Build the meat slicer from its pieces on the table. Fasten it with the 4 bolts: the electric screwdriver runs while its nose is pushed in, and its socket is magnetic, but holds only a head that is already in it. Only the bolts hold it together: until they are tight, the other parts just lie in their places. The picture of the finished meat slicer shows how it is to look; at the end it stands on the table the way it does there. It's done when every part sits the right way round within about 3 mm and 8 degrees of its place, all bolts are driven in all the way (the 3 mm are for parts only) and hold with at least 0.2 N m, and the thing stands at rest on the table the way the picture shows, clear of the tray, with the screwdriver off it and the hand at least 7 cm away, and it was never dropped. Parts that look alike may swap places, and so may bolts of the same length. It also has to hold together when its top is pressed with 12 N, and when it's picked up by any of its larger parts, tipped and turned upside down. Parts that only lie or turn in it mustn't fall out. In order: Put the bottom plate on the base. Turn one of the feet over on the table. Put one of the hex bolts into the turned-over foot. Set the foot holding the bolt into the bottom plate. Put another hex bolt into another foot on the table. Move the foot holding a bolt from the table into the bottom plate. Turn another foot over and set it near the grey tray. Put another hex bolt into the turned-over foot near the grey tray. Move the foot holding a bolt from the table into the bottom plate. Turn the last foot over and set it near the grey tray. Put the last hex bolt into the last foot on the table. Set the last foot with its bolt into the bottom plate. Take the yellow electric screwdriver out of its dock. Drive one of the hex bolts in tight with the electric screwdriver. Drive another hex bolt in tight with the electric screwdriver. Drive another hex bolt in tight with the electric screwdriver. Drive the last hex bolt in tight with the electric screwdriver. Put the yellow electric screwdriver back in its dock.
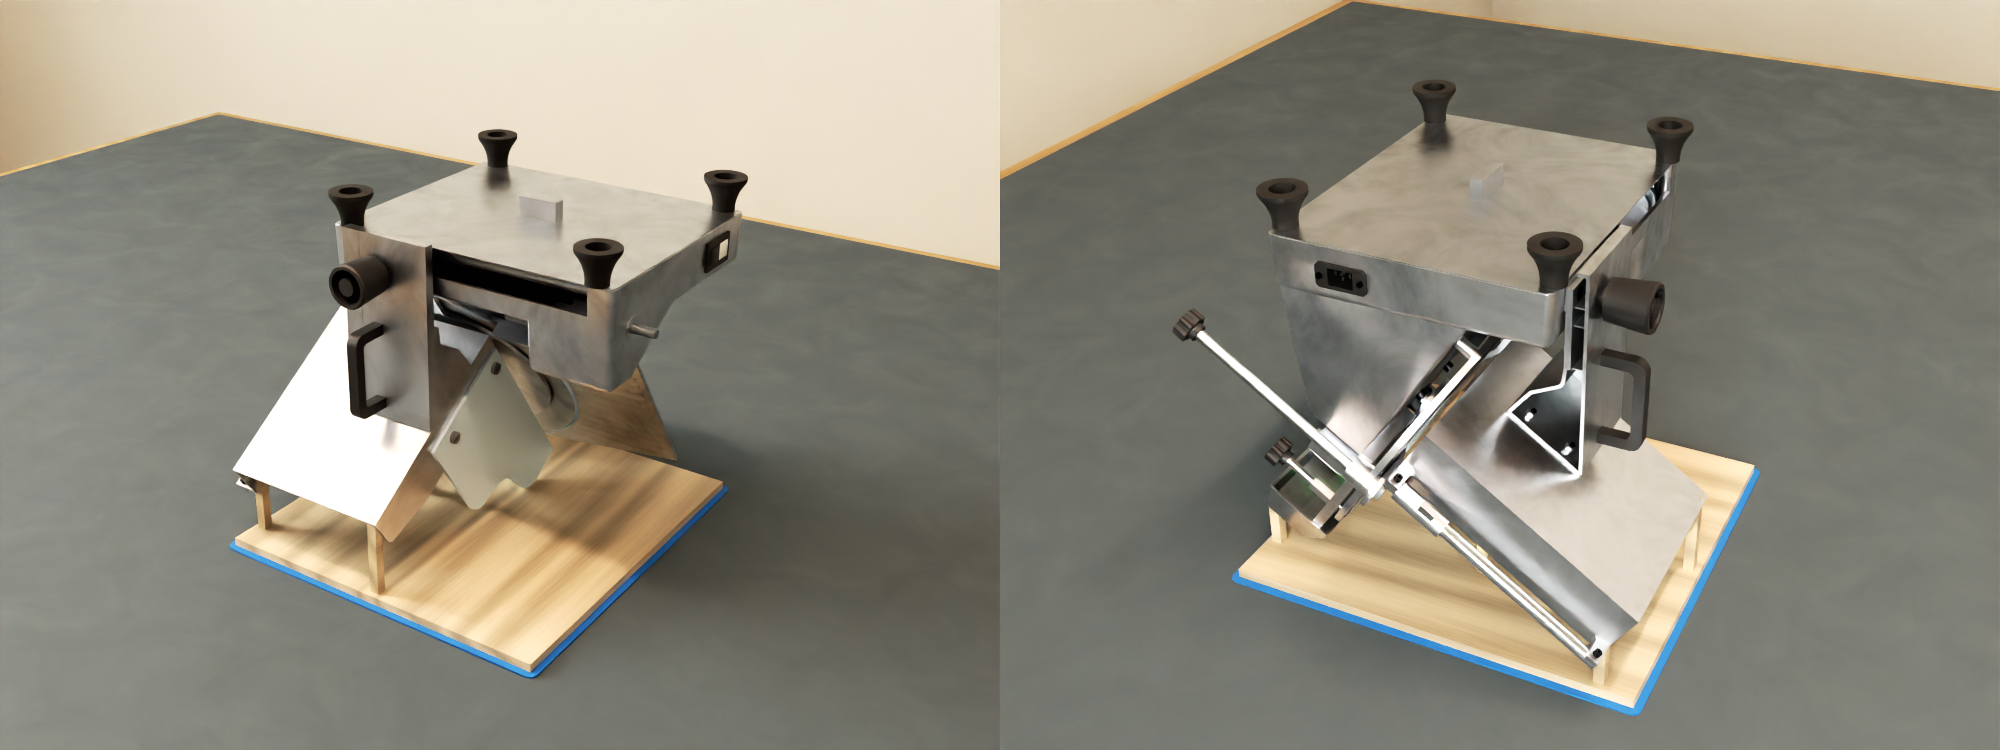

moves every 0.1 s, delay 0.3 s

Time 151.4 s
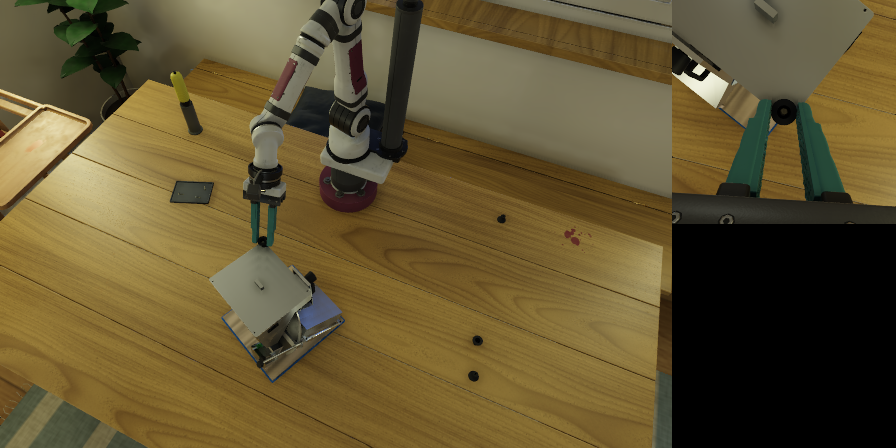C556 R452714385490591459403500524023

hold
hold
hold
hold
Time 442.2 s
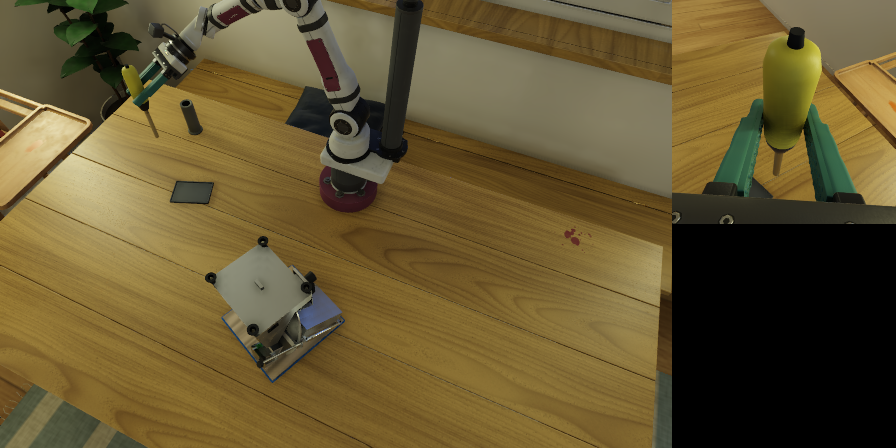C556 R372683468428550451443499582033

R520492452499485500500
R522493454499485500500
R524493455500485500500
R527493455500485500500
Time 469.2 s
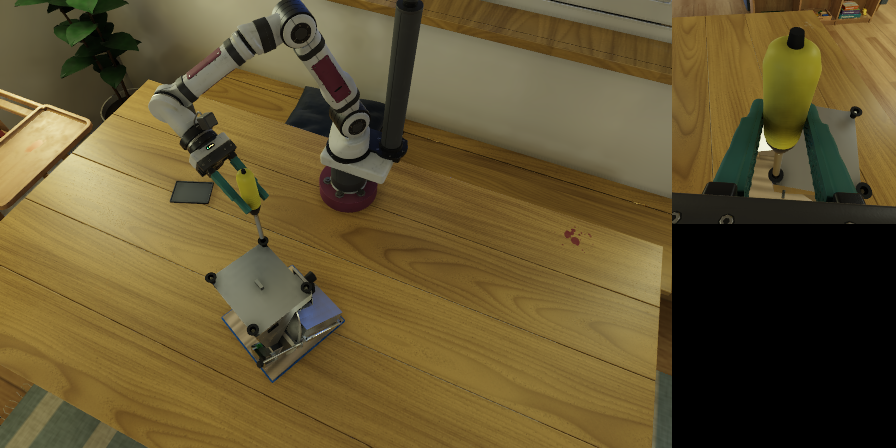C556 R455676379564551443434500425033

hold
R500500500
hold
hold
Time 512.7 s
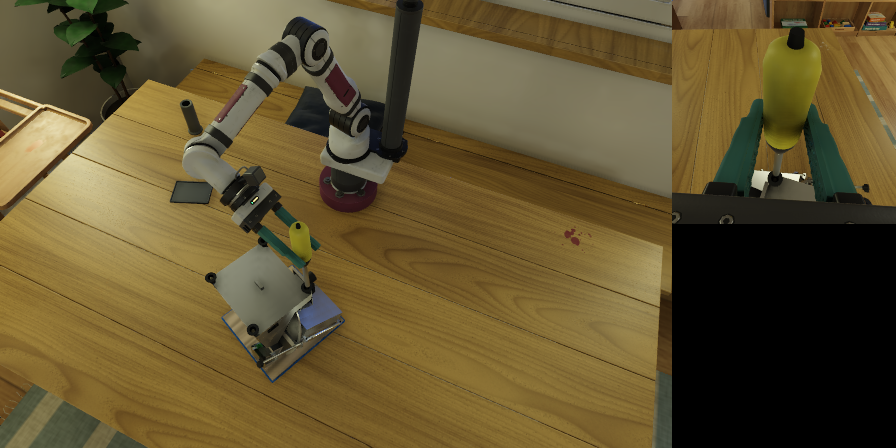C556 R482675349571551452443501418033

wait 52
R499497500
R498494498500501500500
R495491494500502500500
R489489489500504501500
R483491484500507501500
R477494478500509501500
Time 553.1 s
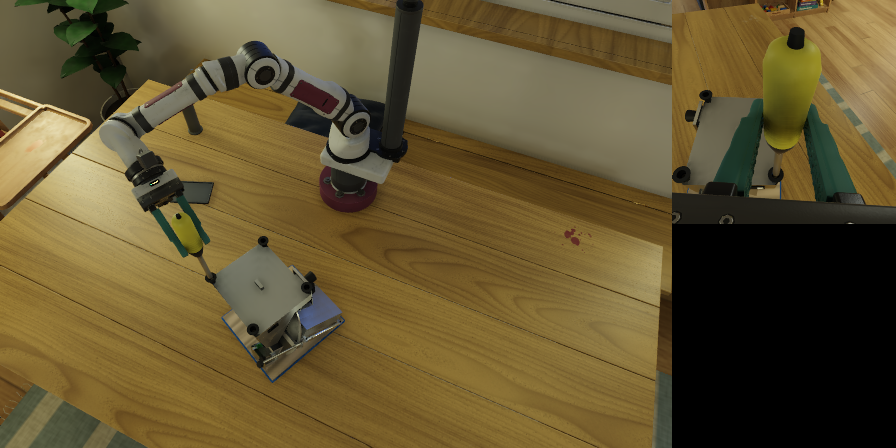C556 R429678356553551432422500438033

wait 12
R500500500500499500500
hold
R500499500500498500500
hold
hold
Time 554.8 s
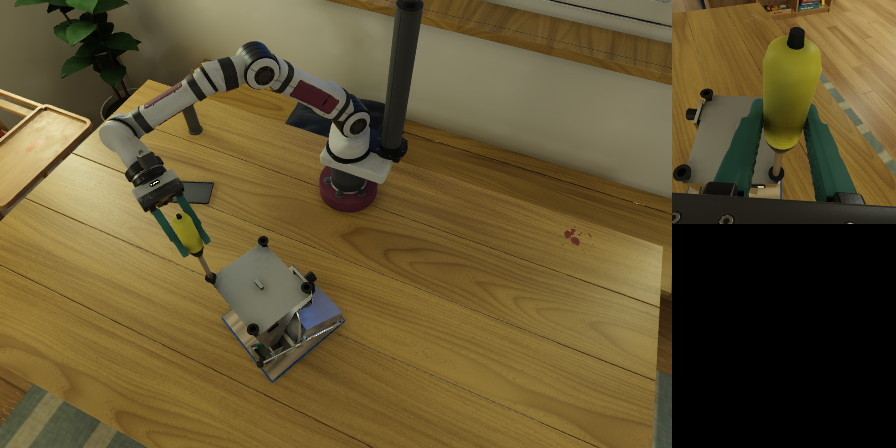C556 R429679356554551433422500437033

hold
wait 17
R500501500
R500503500
R500503500
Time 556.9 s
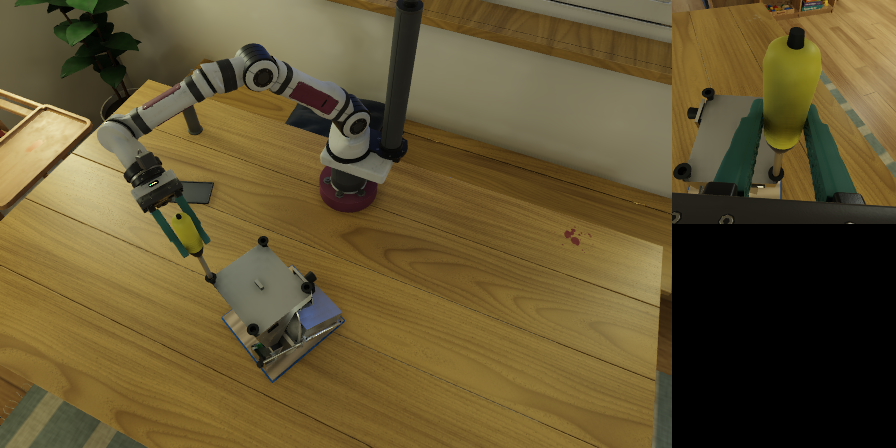C556 R429678356555551434423500436033

R500503500
hold
hold
hold
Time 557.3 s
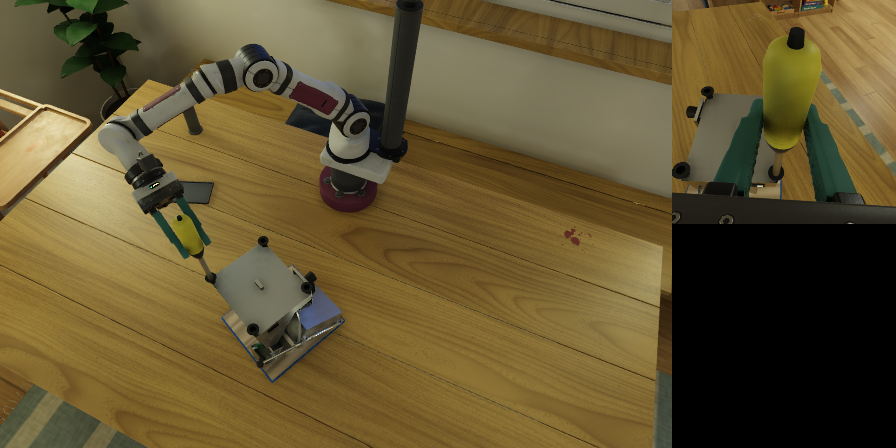C556 R429680356555551434423500436033

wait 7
R500500500
R500502500
hold
hold
hold
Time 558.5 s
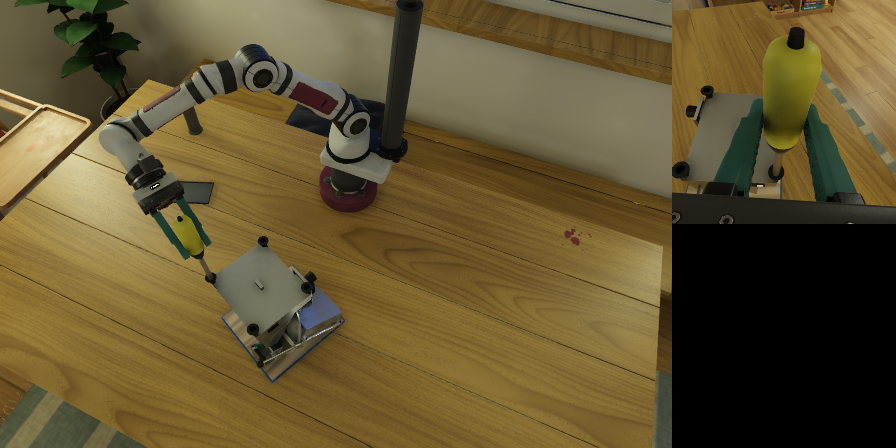C556 R429680356555551434423500436033

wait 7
R500500500
R500501500
R500502500
R500503500
hold
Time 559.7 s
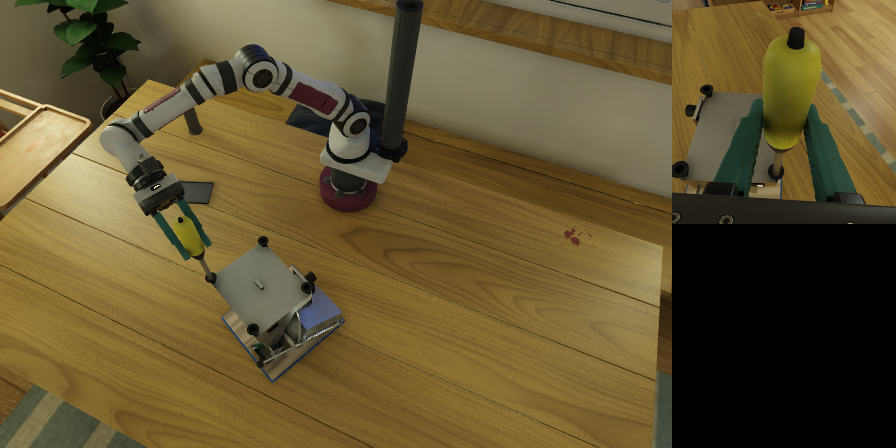C556 R429681356555551434423500436033

hold
hold
R500503500
hold
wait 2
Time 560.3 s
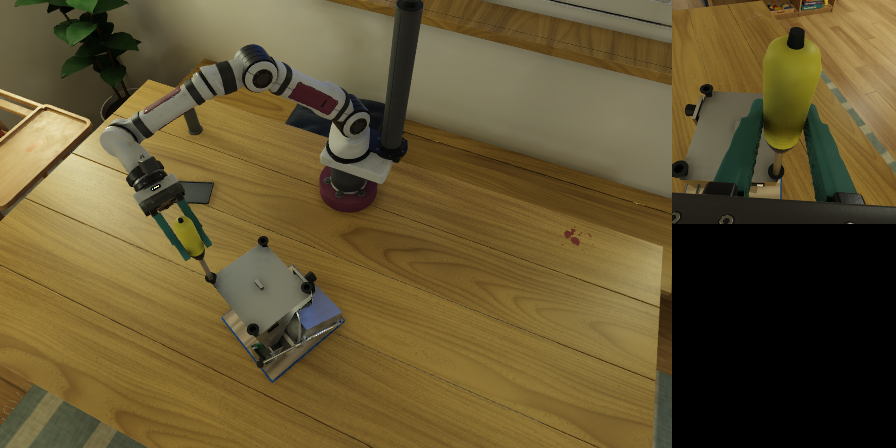C556 R429681356555551434423500436033

R500503500
hold
hold
R500503499
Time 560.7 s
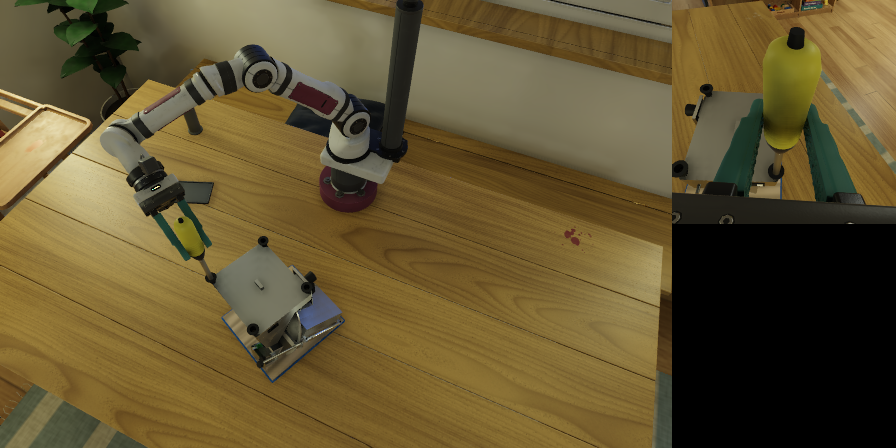C556 R429681356555551434423500436033

hold
R500503500
hold
hold
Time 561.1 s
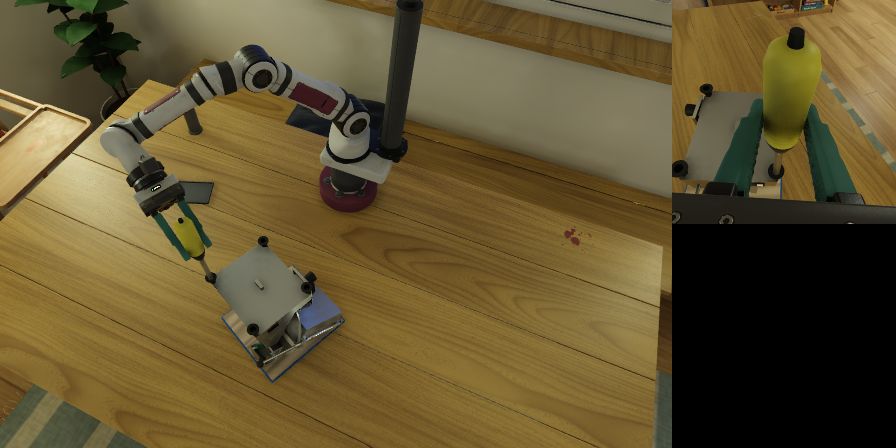C556 R429682356555551434423500436033

hold
hold
hold
hold
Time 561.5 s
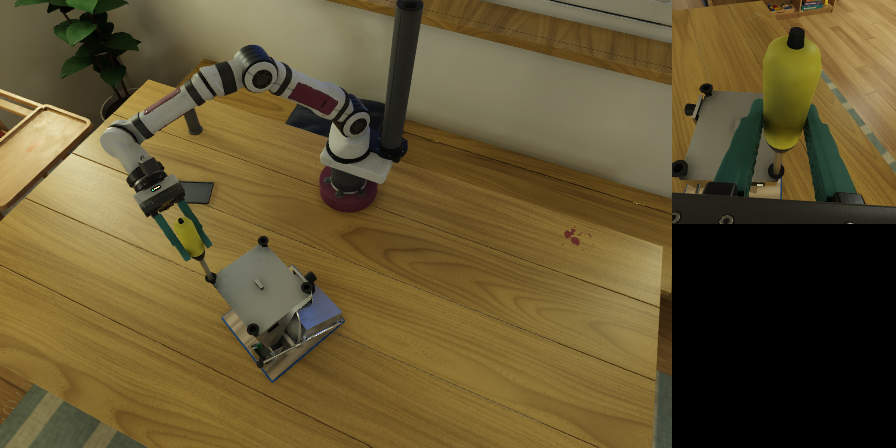C556 R429682356555551434423500436033

R500503500
hold
hold
hold
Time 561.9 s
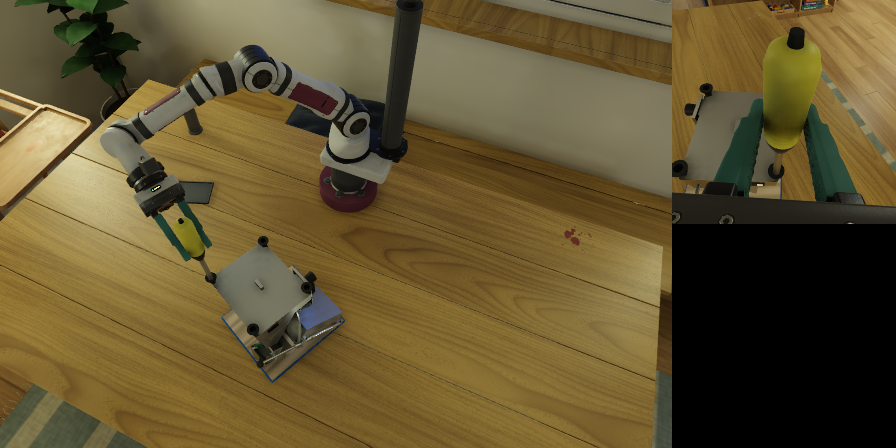C556 R429682356555551434423500436033

hold
R500503500
hold
hold
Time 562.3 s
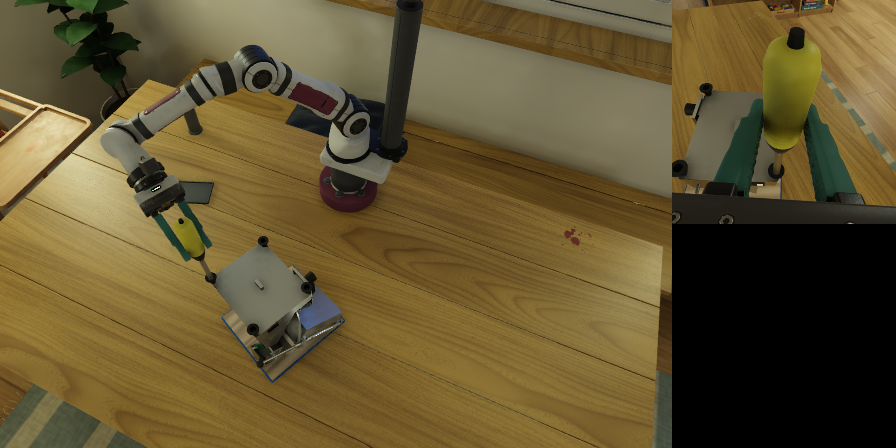C556 R429682356555551434423500436033

R500503499
hold
R500503500
hold
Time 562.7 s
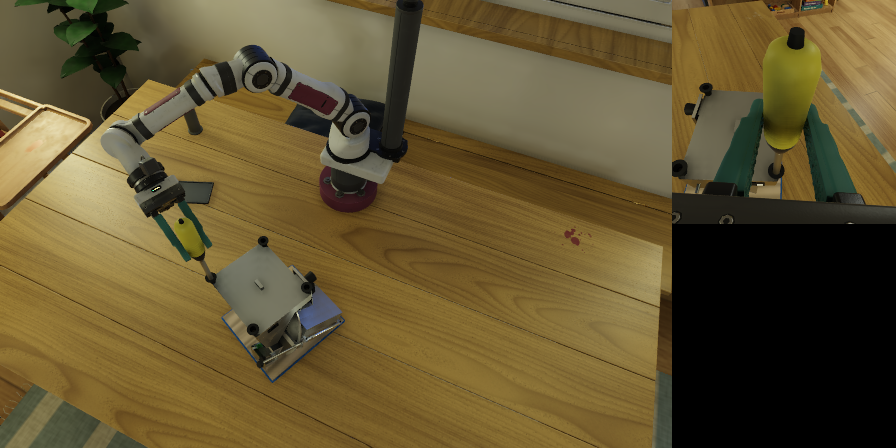C556 R429682356555550434423500436033

hold
hold
hold
R500503500
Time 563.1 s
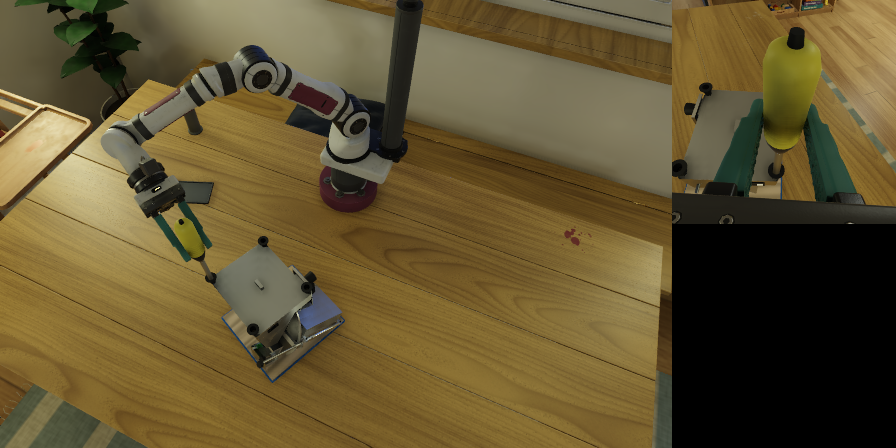C556 R429682356555551434423500436033

hold
hold
R500503500
hold
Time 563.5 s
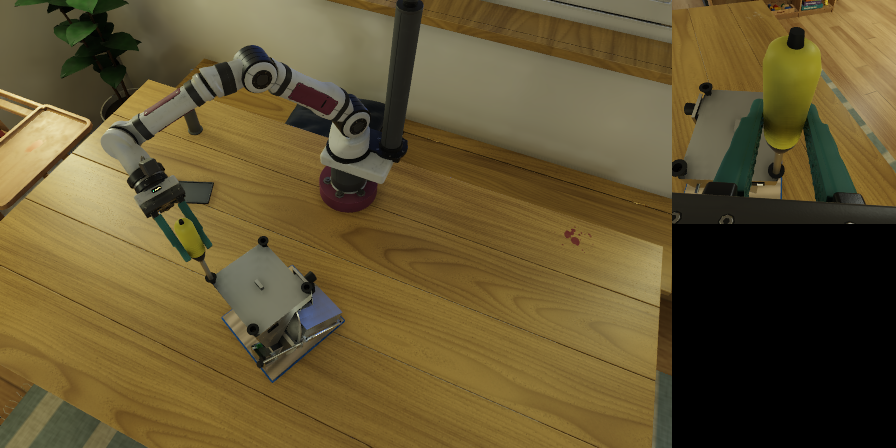C556 R429683356555551434423500436033

hold
hold
R500503500
hold
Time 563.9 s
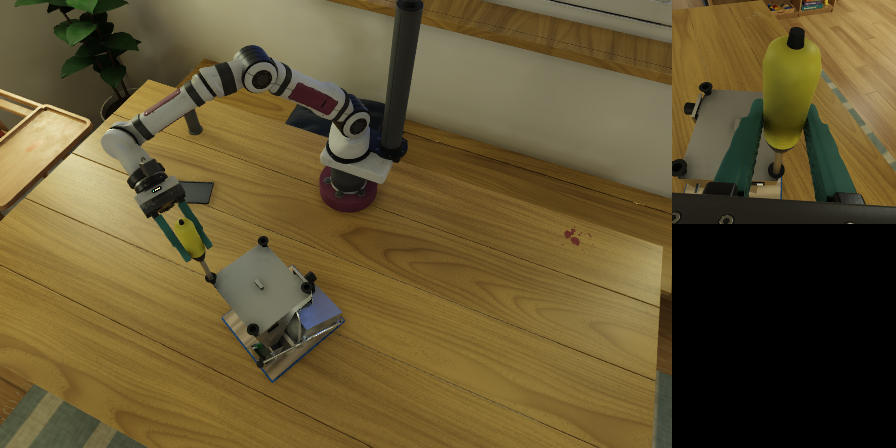C556 R429683356555550434423500436033

hold
R500503499
R500503499500500500500
hold
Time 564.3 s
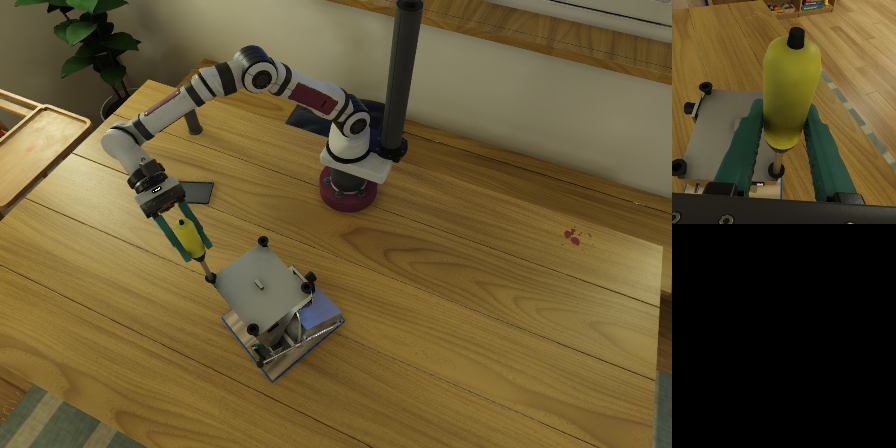C556 R429683356555550434423500436033

hold
hold
hold
hold
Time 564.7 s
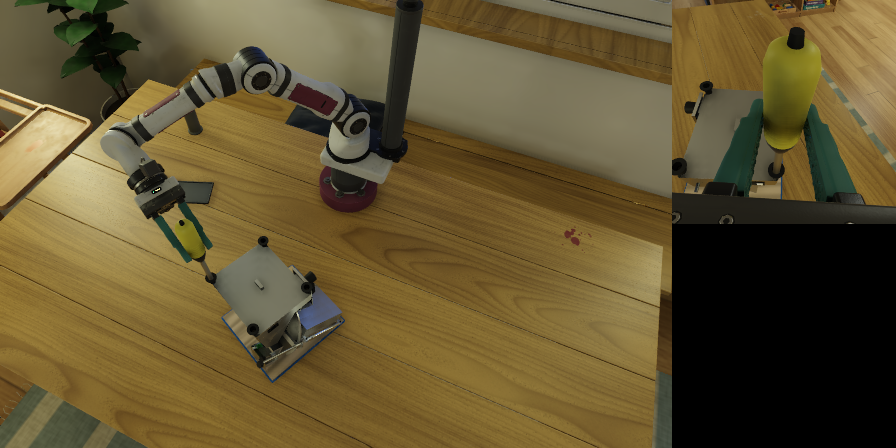C556 R429683356556551434424500436033

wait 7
R500499500
R500495500
R500491500
R500485500
R493484504499503500500
R483487508499506501500
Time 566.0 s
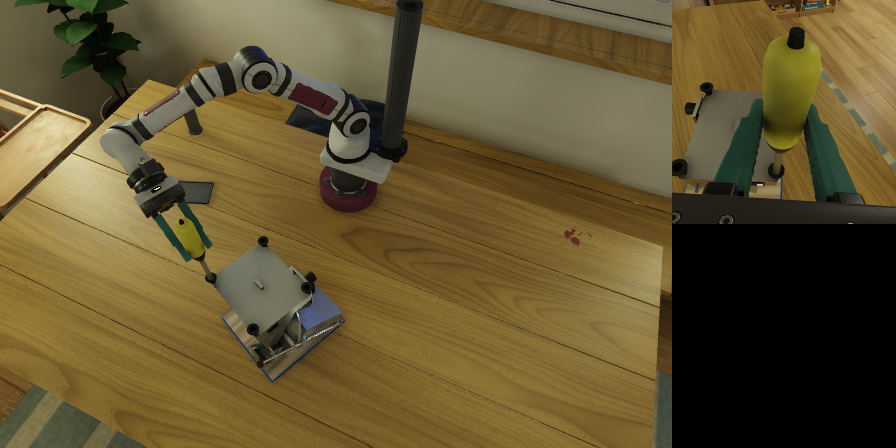C556 R429682356555551434423500436033

R474491514498510501500
R466494520498513501500
R461497525498515501500
R458499528498517501500
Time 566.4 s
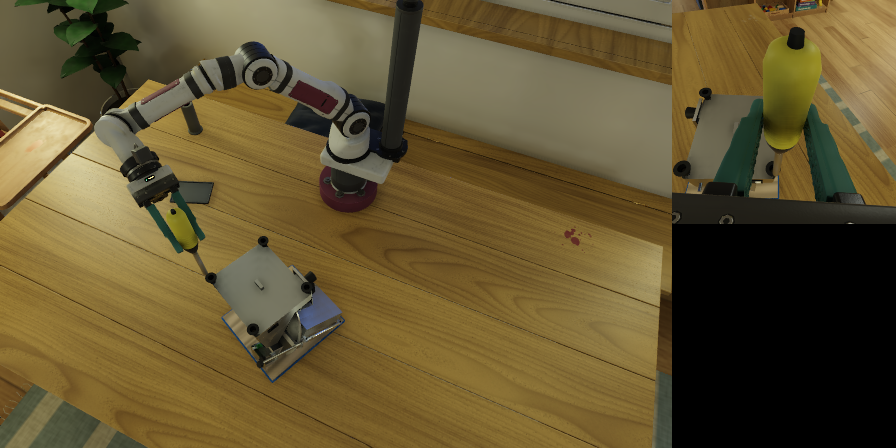C556 R426676358552551431421499439033

R458500531498518501500
R459501534498518501500
R461502536499518501500
R462502537499518501500
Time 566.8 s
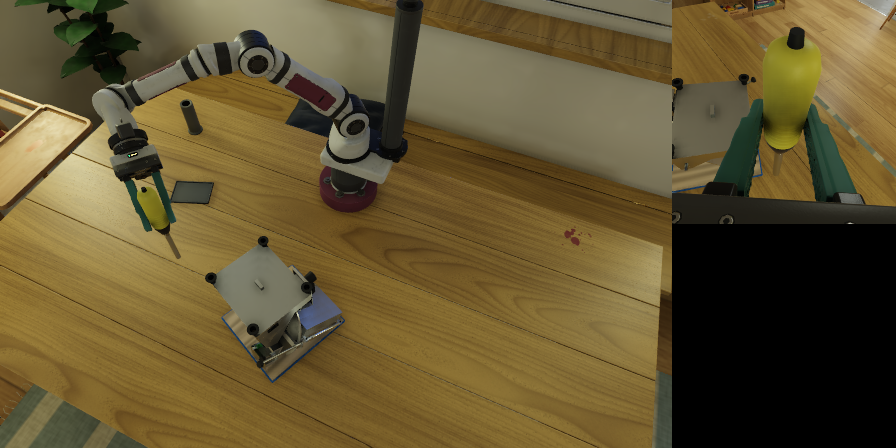C556 R411675367538549421411496455033

R463502539499518501500
R465502541499518501500
R468503543499518501500
R470504544500518500500
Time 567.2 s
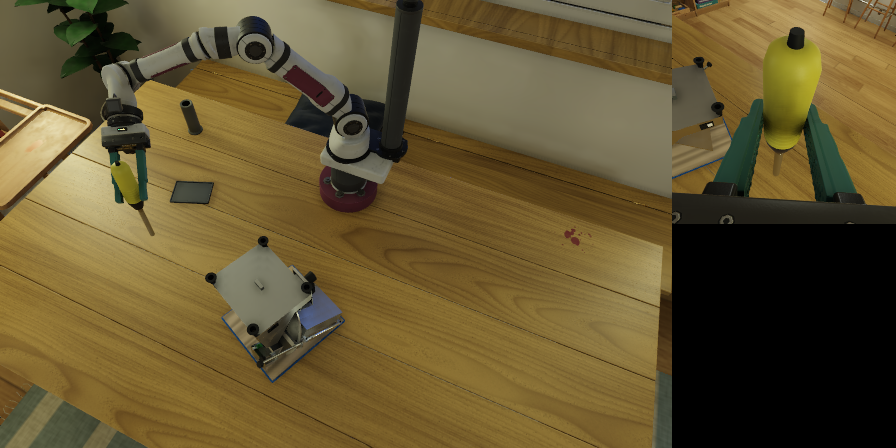C556 R393675383515547413402494481033

R472504545500518500500
R475504546500518500500
R477504549500518500500
R479504550500518500500
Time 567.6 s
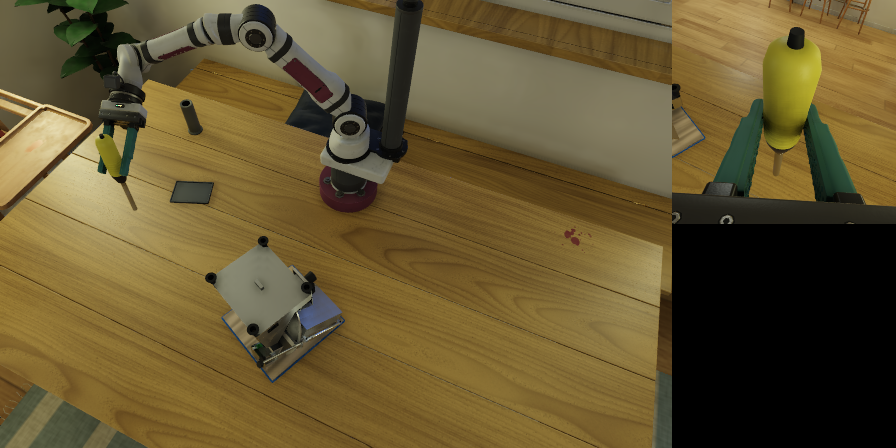C556 R377677405487545412401494511033

R482505550500517500500
R485506551500517500500
R487506552500518499500
R489506552500518499500
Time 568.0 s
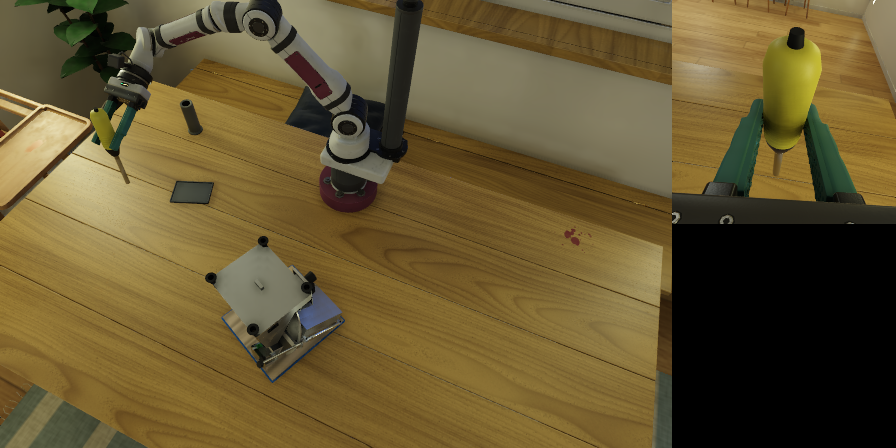C556 R367679427464544418407494537033

R492507552500517499500
R495508552500517499500
R497508553500517499500
R500508553500517498500
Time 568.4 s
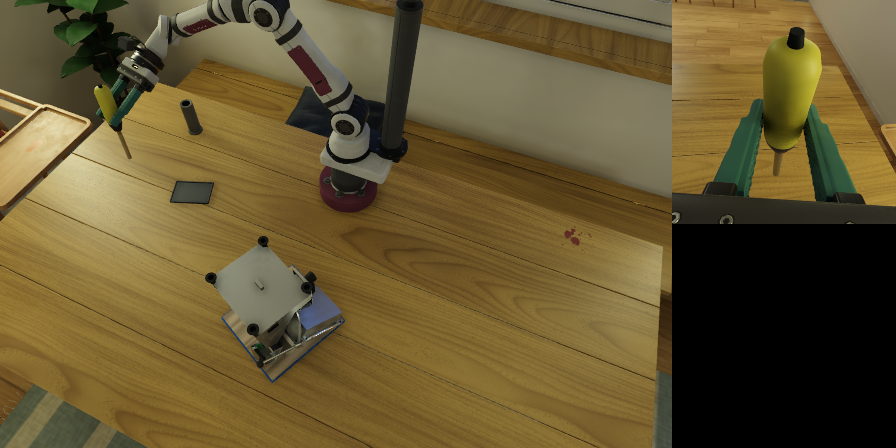C556 R361681450445544429420495560033

R503509554500518498500
R506509554500518498500
R508510554500517498500
R510511552500516498500
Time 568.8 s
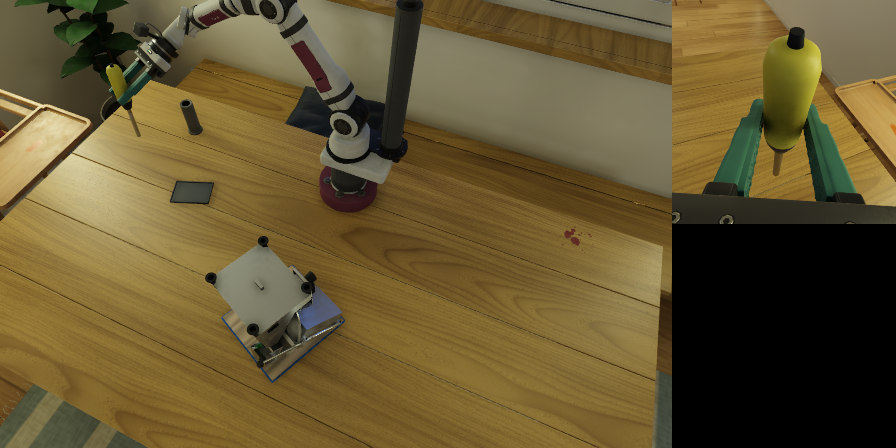C556 R361685474430545445437497578033

R513512551500517498500
R515512551500517497500
R516513547500515497500
R517513540500514498500
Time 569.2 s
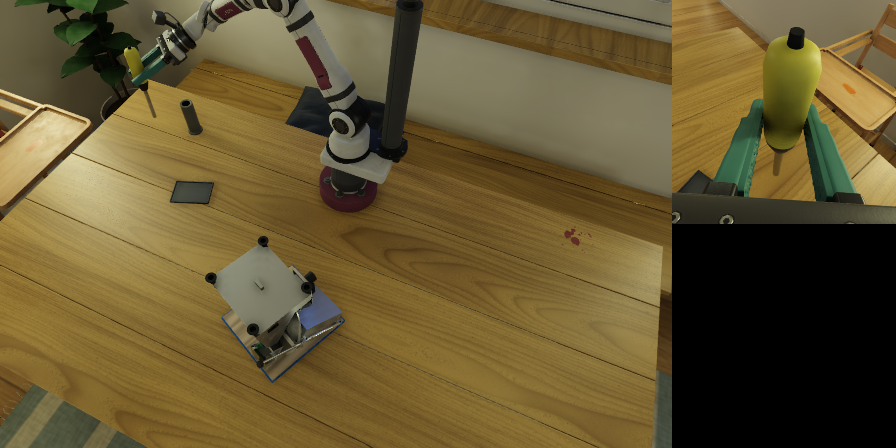C556 R365689498419547464459499591033

R516514532500512498500
R513514524500509498500
R507520514500505498500
R503529505
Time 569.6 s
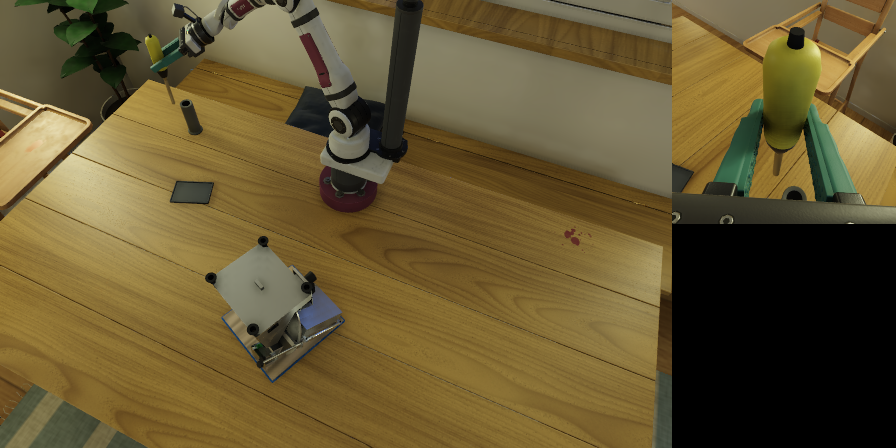C556 R372695518414549483481500598033

R501534500
R500534499
R500534500
R501534500
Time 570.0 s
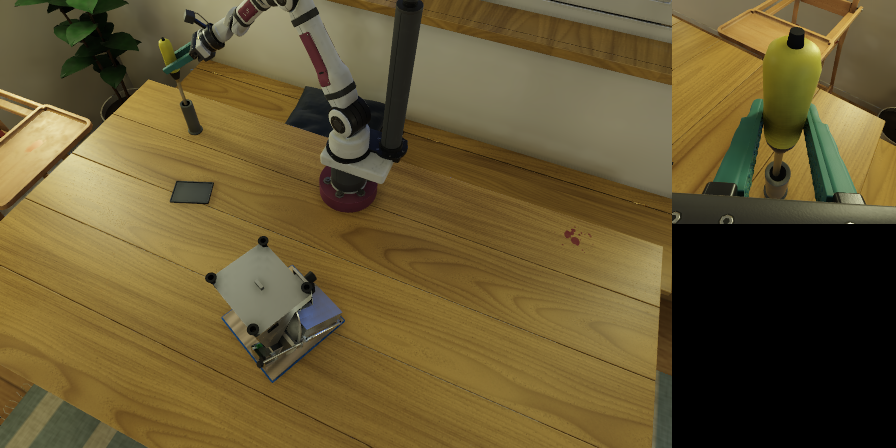C556 R376704525414551490489501599033

R501530500
R501524500
R501518500
R500512500
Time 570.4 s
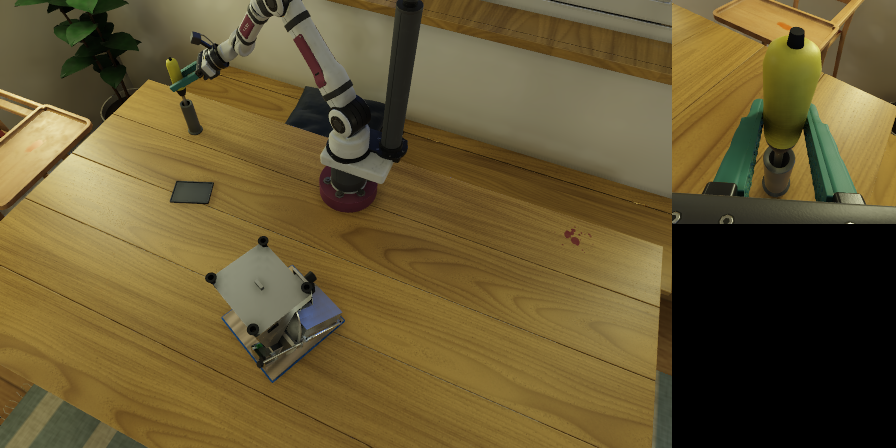C556 R376718525414551490489501599033

R500506500
hold
hold
hold
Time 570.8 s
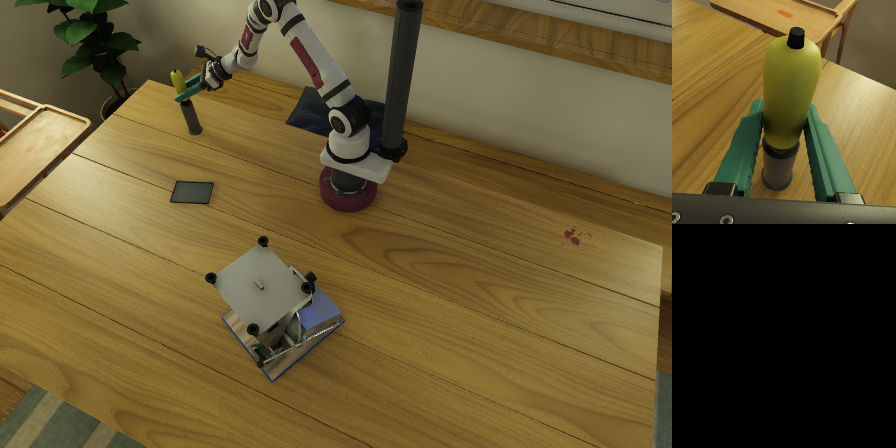C556 R376728526414551491489501599033

hold
hold
R501500500500500500527
hold
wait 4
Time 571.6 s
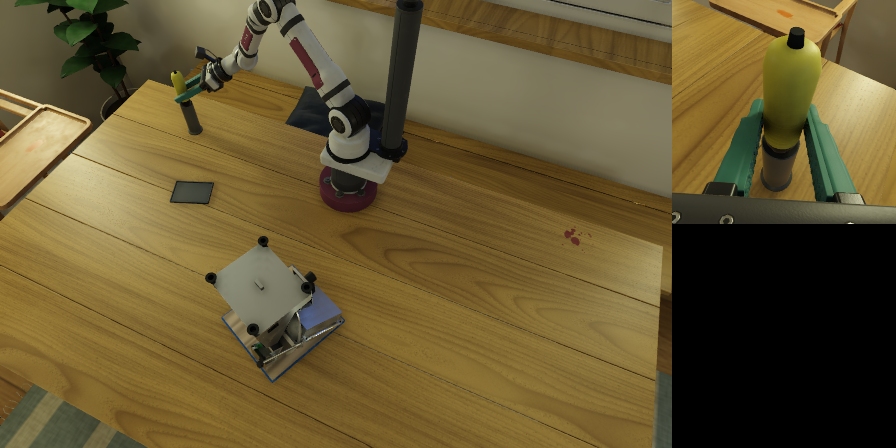C556 R376729526414550491489500599039

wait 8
R503499500
R509498500
R514496501
R518494502
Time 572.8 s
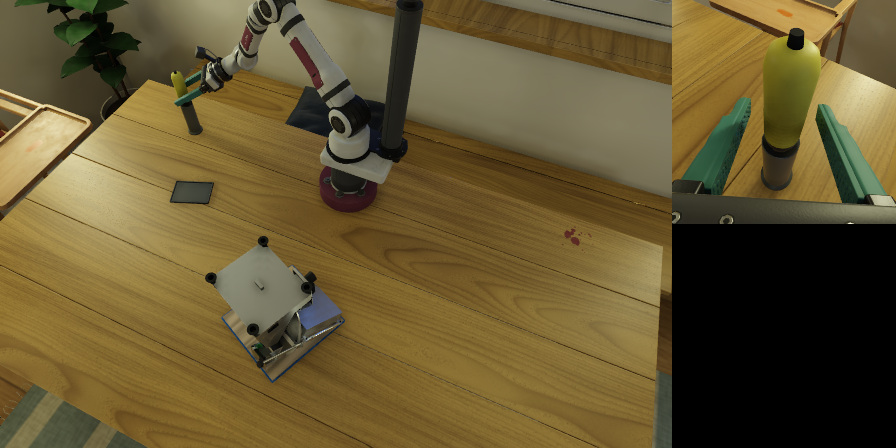C556 R376729526414551491489500599060

R517494501
R514496501
R510497501
R507498501
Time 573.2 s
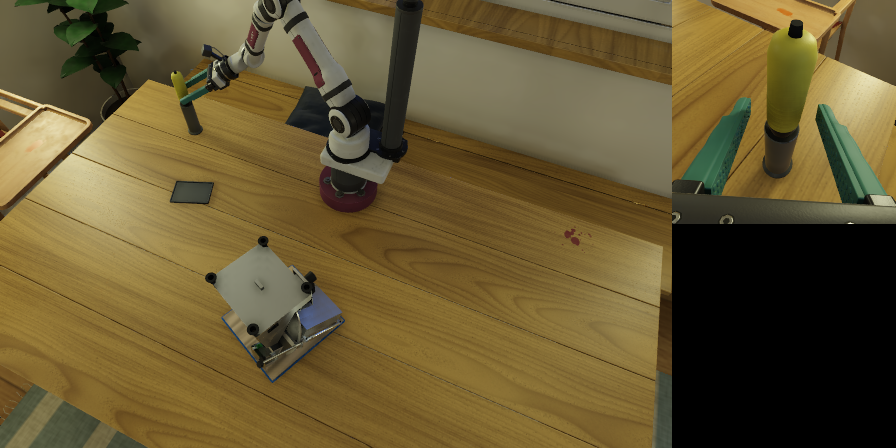C556 R382727526414551491490500599060

R504498500
hold
hold
hold
